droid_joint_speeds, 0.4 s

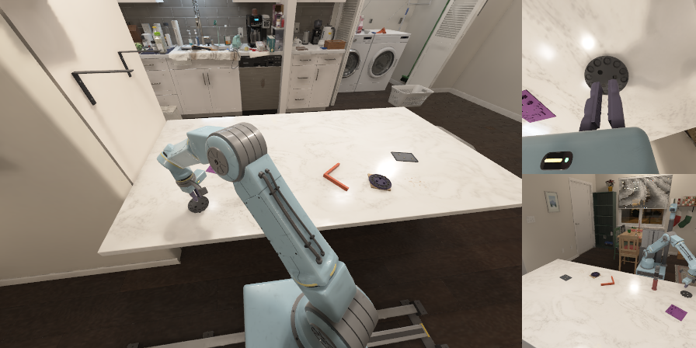R joints -36 45 11 81 -32 75 -30, 485 380 836, -8 -12 -99, -86 52 0, 10. Torso joints 406. Base. Camera 21 175 1397, 71 -8 -70, -12 -99 0

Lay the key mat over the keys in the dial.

[-0.15, 0.41, -0.06, -0.81, -0.16, 0.49, -0.15, 0.86, 0.000, 0.000, 0.000, 0.000]
